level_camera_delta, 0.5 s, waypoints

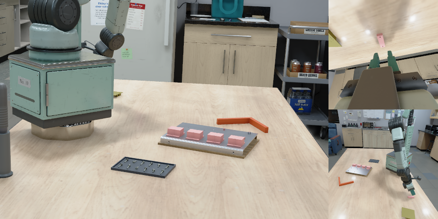R -296 439 2078, -49 87 7, -14 0 -99, 26. Camera 502, 1 24 97, 100 -4 0

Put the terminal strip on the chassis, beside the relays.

R501545499500499500500
